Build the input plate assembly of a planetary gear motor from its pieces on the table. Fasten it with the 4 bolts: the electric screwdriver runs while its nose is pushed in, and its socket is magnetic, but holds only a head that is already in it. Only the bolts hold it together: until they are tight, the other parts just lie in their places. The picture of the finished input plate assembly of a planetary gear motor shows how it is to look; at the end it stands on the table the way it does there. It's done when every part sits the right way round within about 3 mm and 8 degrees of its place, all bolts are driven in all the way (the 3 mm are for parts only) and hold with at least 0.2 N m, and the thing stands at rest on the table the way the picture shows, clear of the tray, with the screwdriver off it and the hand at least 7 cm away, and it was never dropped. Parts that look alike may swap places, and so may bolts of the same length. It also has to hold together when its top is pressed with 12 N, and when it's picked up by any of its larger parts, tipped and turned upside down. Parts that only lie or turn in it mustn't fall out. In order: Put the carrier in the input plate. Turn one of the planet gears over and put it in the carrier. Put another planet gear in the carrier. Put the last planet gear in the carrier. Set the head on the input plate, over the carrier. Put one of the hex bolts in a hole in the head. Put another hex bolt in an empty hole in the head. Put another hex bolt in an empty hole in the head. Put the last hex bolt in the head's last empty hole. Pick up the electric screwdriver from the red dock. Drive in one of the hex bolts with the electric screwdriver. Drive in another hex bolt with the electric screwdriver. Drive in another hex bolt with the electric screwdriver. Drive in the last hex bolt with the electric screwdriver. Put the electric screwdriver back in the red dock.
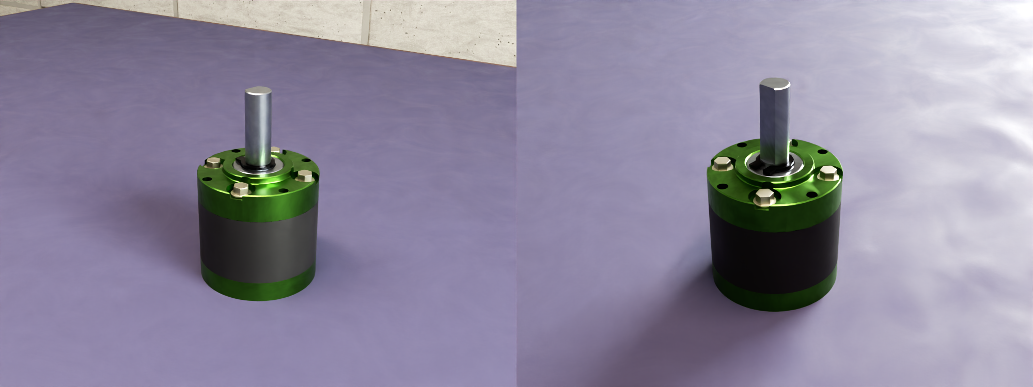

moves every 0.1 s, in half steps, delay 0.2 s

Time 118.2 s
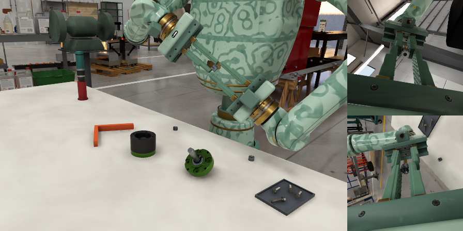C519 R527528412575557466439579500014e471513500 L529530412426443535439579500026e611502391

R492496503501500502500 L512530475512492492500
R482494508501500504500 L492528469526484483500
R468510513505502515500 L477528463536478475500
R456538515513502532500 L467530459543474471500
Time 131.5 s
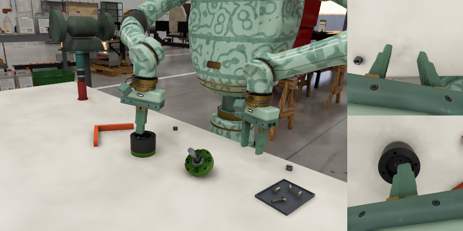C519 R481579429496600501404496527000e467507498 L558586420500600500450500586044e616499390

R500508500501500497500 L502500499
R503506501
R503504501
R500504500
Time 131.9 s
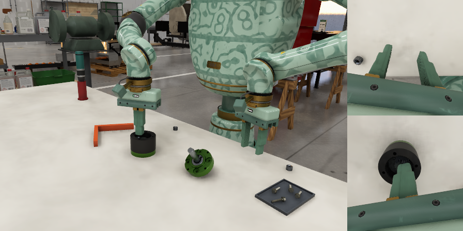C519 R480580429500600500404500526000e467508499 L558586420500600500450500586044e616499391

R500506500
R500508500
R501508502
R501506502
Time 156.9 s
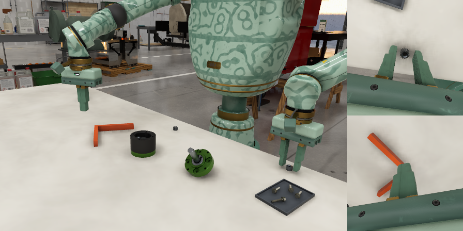C519 R435571453500600500404500526000e447501522 L580592408500600500434500575026e634490394

hold
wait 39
R494500506 L500488500
R486500515 L496472501
R477498525 L479462505497502499500
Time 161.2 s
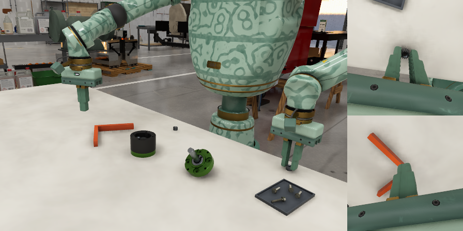C519 R434571453500600500404500526000e447501523 L580591408500600500434500575015e634489394

R468498530 L456460509495506498500e471502484
R471500527 L430470511494510496500
R479500520 L413482513492512494500
R489500512 L407486517490512495500
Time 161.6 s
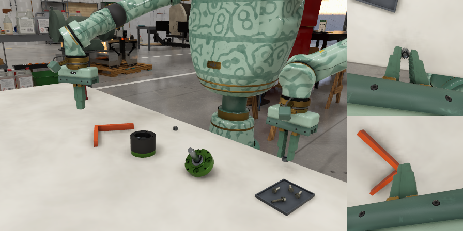C519 R429571458500600500404499527000e445501528 L573584409501600498436502577015e629490392

R496500508 L408486521490512495500
L408486521490514495500
R499500503 L407488519490514497500
L408488521492512496500
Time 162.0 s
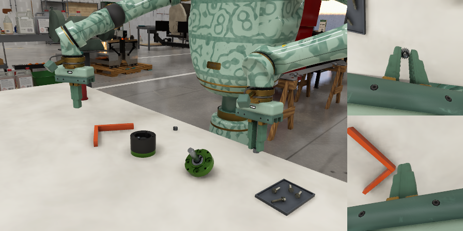C519 R427571461500600500404500526000e444500529 L553581412504599491444510582015e607498388

L410486520492512496500
R500498500 L411486518490512497500
L408484515490514497500
L408484515490514497500
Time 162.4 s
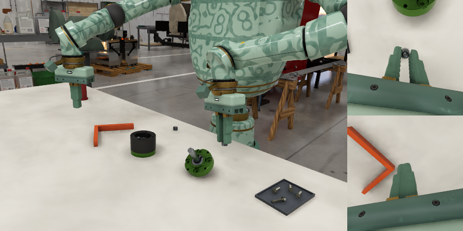C519 R427571461500600500404499526000e444500529 L533578416506598484453517586015e585502390

L410484516490512495500
L410486516490512495500
L408486517490514497500
L407486517491514499500
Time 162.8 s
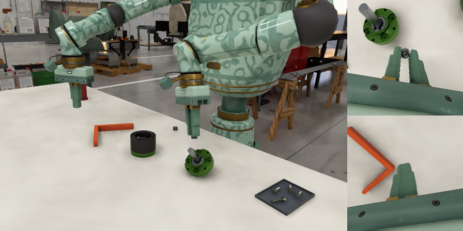C519 R426571461500600500404499526000e444500529 L512575420509597476462526589015e564501397

L406484515490512497500
L412490515492512496500
L425502515493512498500
L453514512494508500500
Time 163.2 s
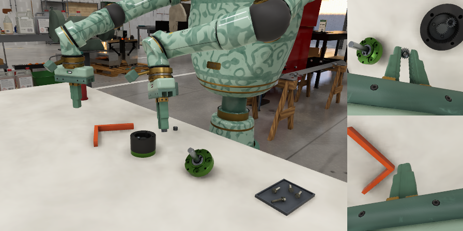C519 R426571461499600500404499526000e444500529 L492572423510594469472533590015e546500409

L479522507
L494518502
L500508500
L501504502
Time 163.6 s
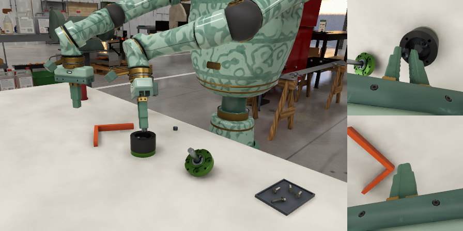C519 R426571461500600500404500526000e444500529 L483575425509593465476536590015e541502417

hold
hold
hold
L500500500
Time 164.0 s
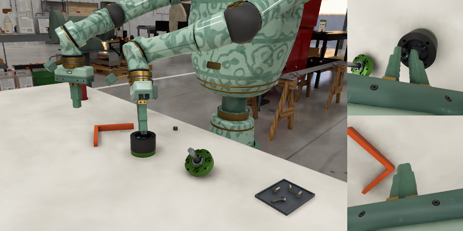C519 R426571461500600500404500526000e444500529 L482576425509593465476536590015e541503417

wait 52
L501500502
L501506502
L501512502
L501512502
L501510502
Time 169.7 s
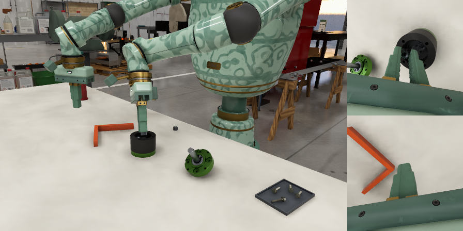C519 R426571461500600500404500526000e444500529 L482578426509593465476536590015e541504418

L500508500
hold
L502502499
L501502497
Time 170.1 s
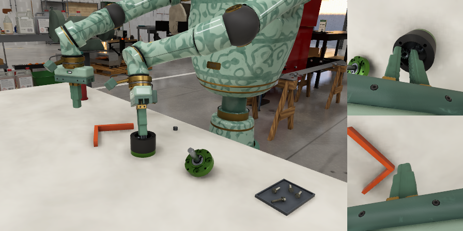C519 R426571461500600500404500526000e444500529 L482580426509593465476536590015e541505419

L501502497502500499500
L501502497
hold
L504504499
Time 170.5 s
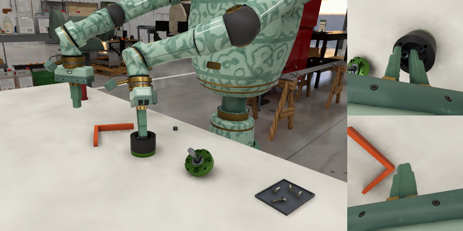C519 R426571461500600500404500526000e444500529 L482580425509594466476535591015e541505418

hold
L502504499
L502506499
L502508499
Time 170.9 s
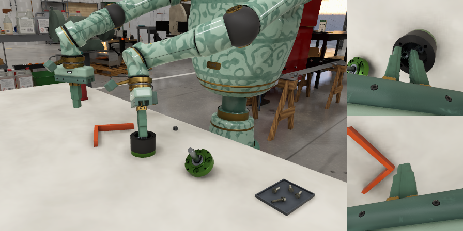C519 R426571461500600500404500527000e444500529 L482580426509594466476535591015e541505419

hold
hold
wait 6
L500500500501500502515
L500500500501500502506
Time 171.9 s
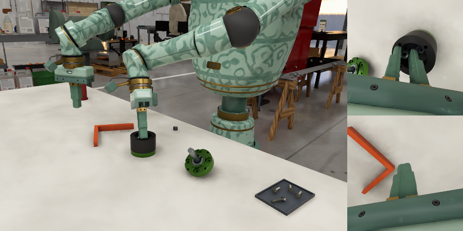C519 R426571461500600500404500526000e444500529 L483581425509594466476535590015e541505419

L500500500500500500500
hold
L500500500
L499492503
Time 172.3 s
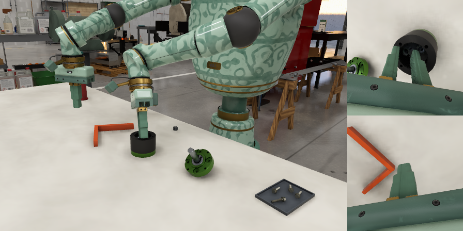C519 R427571461500600500404499526000e444500529 L483581425509594466476535591020e541505419

L498484505
L500486506510500503500
L501494504523500505479
L501498502530500507500
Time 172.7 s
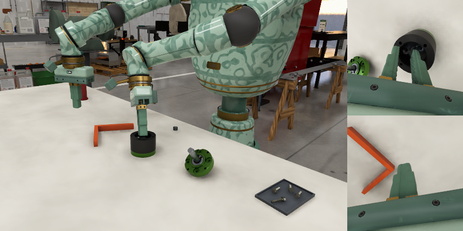C519 R426571461500600500404500526000e444500529 L482579426508595469476532591021e542504417

L501498502533500510500
L501498504533500510500
L501498502528500507500
L503502501518500504500
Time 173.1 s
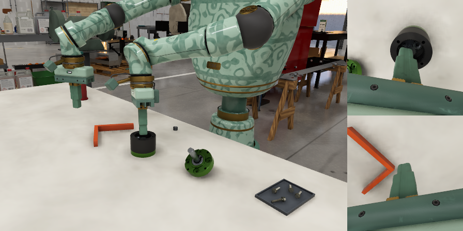C519 R426571461500600500404500526000e444500529 L482579427502600492475508596000e548506410

L502506499
L502506499
L500504500
L500506500
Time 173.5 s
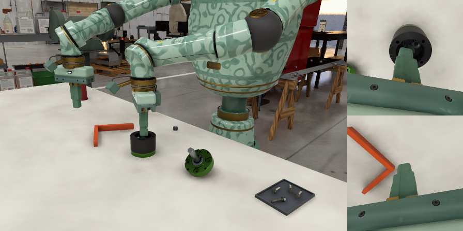C519 R426571461500600500404500526000e444500529 L483580427500600500475500597000e551507409

L501506502
L501508502
L502508499
L502508499
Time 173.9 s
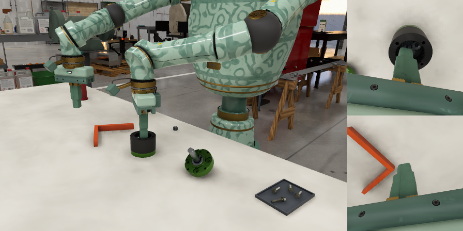C519 R426571461500600500404500526000e444500529 L483581427500600500475500597000e551508410

L502508499
L501506502
L500504500
hold
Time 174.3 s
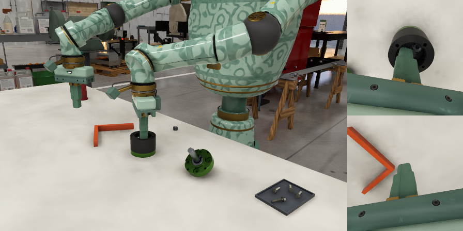C519 R426571461500600500404499526000e444500529 L483583426500600500475500597000e551508410

hold
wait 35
L501494502
L501478502
L501462504500502500500
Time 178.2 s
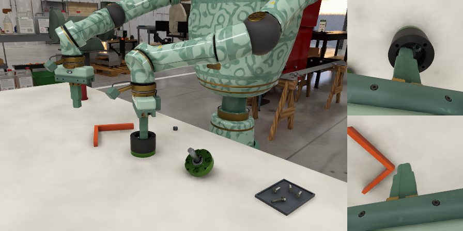C519 R426571461500600500404500526000e444500529 L483583427500600500475500597000e551508410

L505456509500504500500
L514458529500514500540
L527466554502528499540e506484487
L536474574502540499537
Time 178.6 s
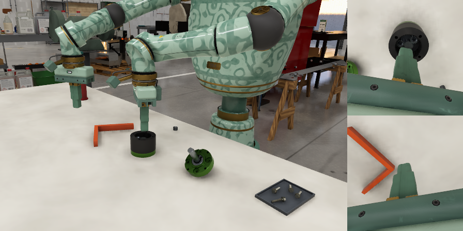C519 R426571461500600500404500526000e444500529 L484574430500600500480500598007e552505407

L542478585500546500500
L546490590499548498500
L546502592499548498500
L547516594502548499500
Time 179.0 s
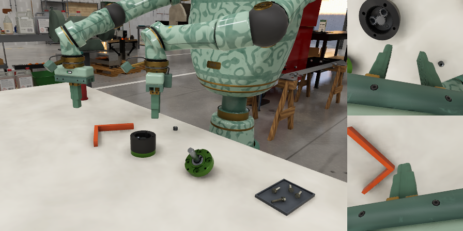C519 R426571461500600500404500527000e444500529 L493570447500600500512500599044e552504407

L546528590502548499500
L540542579499544498500
L534552569500540500500
L524552551500528500500
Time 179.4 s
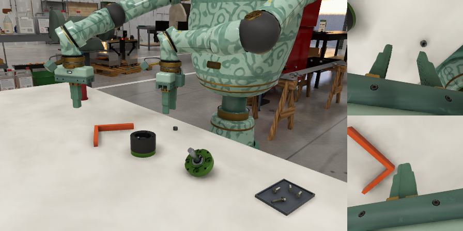C519 R426571461500600500404500526000e444500529 L502576466500600500546500589044e550510413

L513542525500512500500
L505528509
L501512502
L500504500
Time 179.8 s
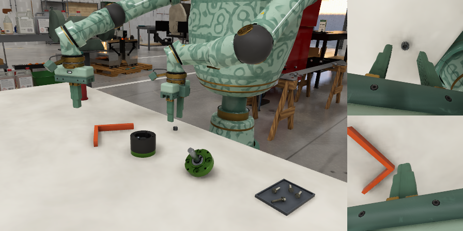C519 R426571461500600500404500526000e444500529 L505585473500600500557500582044e550516419

L500502500
hold
hold
hold
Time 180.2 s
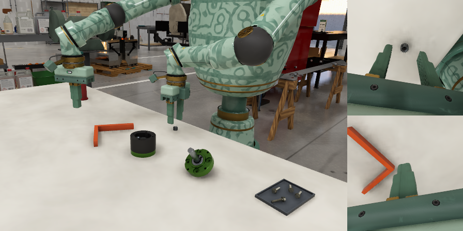C519 R426571461500600500404500526000e444500529 L505586473500600500557500582044e550516419

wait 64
L502504499500496500485
L502512499500488500500
L503518501500484500500
L501518502502484499500
L501516502502488499500
L502512499
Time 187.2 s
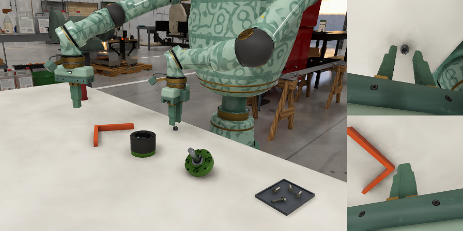C519 R426571461500600500404500526000e444500529 L505589473501600500550500587029e551518420

L502508499
L500504500
L500502500
hold
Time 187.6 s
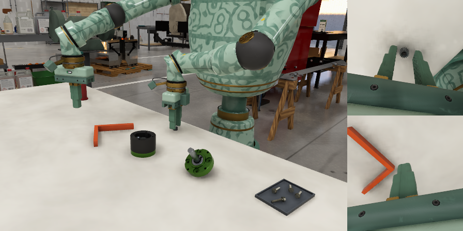C519 R426571461500600500404500526000e444500529 L505591473501600501546499589029e552519420

hold
L501500502500500500471
hold
hold
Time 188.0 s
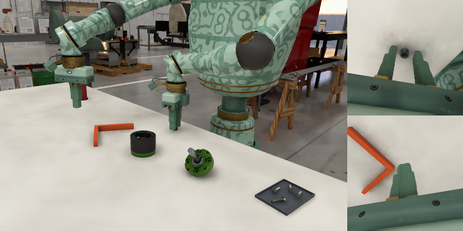C519 R426571461500600500404500526000e444500529 L505592473501600501546499589015e552519420

hold
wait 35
L499488498
L501472496
L494460481502502499500
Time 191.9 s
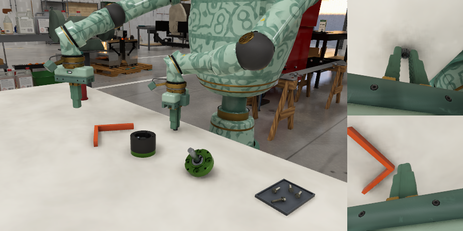C519 R426571461500600500404500526000e444500529 L505591473501600501546499589015e552519420

L479454458507506496500
L469460441511512490500
L461468429514516487500
L456472422516518486500
